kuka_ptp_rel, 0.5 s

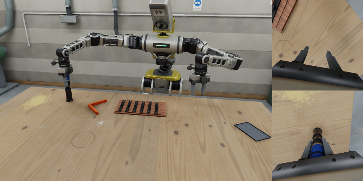R joints 107 65 -122 56 -75 81 69, 462 -562 125, 0 1 -100, -99 -16 0, 32. L joints 64 60 -59 114 -98 103 -97, 400 271 132, 0 0 -100, -55 84 0, 60. Torso joints 349. Base. Camera 1538 199 623, -88 -24 -40, -26 97 1

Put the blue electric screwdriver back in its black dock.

R: PTP_REL {A1 -0.06, A2 0.14, A3 0.04, A4 0.14, A5 0.09, A6 -0.12, A7 -0.03}
R: GRIP(55.7)
